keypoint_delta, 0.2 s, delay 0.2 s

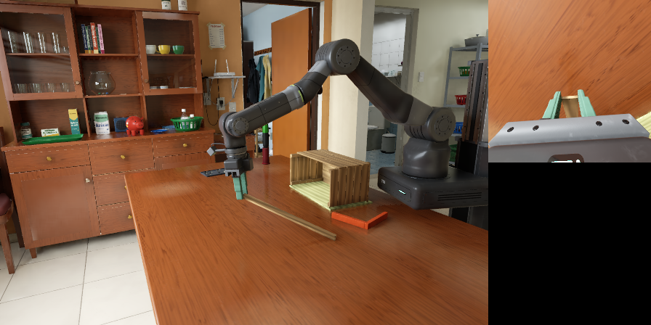R -17 335 971, 10 99 -3, 34 0 94, 32. Base. Camera 1210, -1 23 97, 100 3 0

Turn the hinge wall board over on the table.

R488576505479501512476501504 B500500500
